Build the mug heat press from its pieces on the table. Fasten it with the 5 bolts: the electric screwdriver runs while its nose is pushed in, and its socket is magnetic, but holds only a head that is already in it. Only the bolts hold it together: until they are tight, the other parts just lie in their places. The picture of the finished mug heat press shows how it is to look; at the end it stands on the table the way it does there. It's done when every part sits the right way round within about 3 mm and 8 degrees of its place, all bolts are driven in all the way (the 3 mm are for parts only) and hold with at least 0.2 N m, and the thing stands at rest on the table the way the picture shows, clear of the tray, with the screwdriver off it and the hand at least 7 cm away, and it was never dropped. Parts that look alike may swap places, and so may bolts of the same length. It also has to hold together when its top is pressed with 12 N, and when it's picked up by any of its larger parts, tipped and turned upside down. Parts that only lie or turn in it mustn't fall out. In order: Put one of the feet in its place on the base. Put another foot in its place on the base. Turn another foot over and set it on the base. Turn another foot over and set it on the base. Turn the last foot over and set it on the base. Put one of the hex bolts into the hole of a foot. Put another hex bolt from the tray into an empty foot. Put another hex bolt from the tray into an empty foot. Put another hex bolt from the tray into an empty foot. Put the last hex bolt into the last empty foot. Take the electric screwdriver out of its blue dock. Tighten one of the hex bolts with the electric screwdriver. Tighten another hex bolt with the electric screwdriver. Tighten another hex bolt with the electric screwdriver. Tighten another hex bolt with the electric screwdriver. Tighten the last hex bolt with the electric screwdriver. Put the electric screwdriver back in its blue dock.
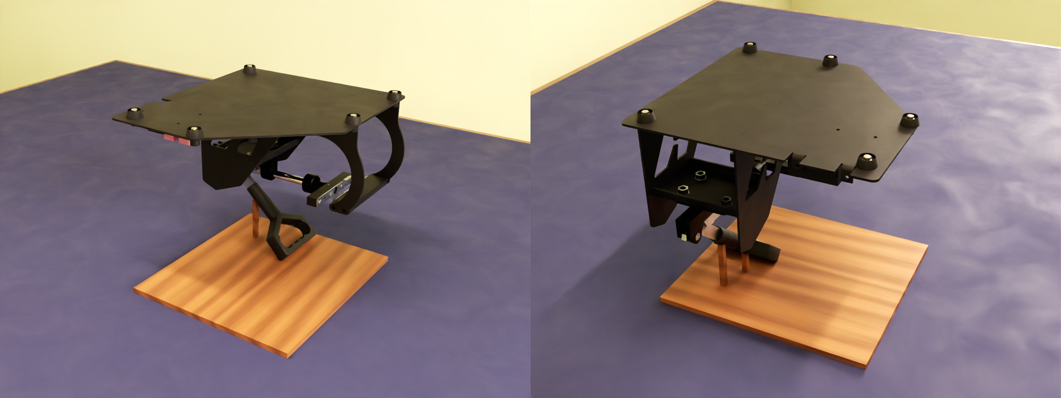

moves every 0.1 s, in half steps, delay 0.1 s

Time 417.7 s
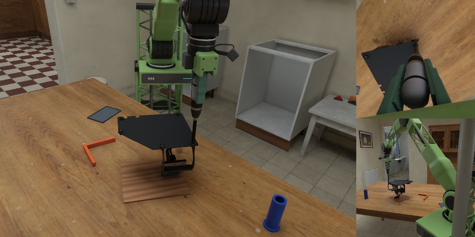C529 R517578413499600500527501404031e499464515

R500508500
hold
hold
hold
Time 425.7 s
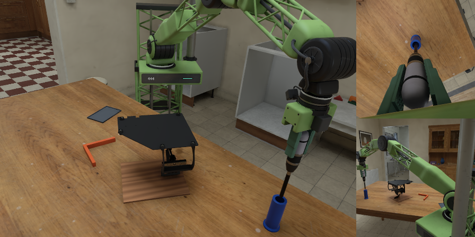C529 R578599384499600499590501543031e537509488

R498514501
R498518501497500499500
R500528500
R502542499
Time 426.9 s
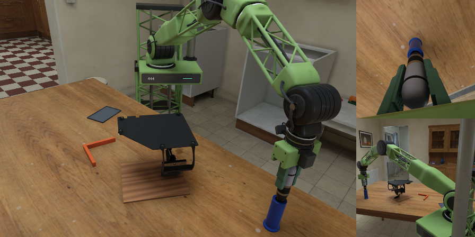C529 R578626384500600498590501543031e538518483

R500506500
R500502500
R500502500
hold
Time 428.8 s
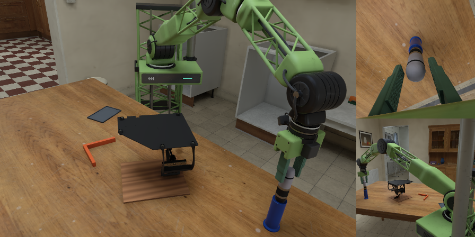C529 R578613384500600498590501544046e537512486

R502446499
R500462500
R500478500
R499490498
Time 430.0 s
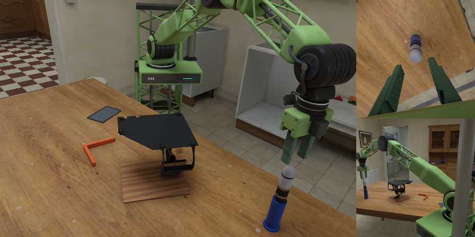C529 R578602384500600498590501544046e537509487

hold
hold
hold
hold
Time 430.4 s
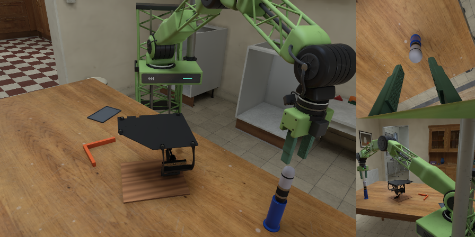C529 R578602384500600498590501544046e537509487

done
